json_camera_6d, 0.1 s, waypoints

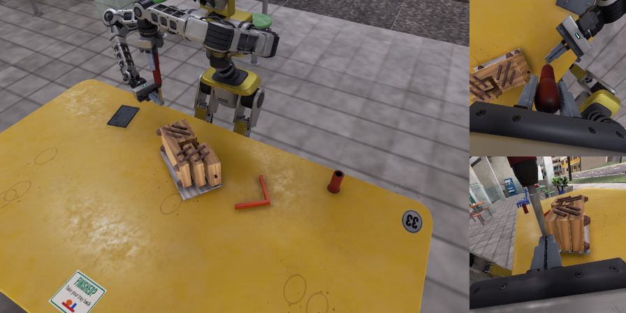R -318 -234 1383, 73 58 -37, -68 53 -50, 2. L -310 -358 1244, -2 69 72, 14 -72 68, 34. Base. Camera 1008, 0 -68 -73
{"right": {"position": [-0.318, -0.234, 1.383], "rotation": [0.094, -0.615, -0.783, -0.681, 0.534, -0.501], "gripper": 0.002}, "left": {"position": [-0.310, -0.358, 1.244], "rotation": [-0.990, -0.116, 0.080, 0.139, -0.716, 0.684], "gripper": 0.034}, "base": [0.000, 0.000, 0.000]}

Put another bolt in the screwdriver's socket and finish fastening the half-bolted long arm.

{"right": {"position": [-0.318, -0.236, 1.381], "rotation": [0.085, -0.618, -0.781, -0.679, 0.538, -0.500], "gripper": 0.000}, "left": {"position": [-0.311, -0.355, 1.247], "rotation": [-0.990, -0.113, 0.088, 0.143, -0.720, 0.679], "gripper": 0.000}, "base": [0.000, 0.000, 0.000]}
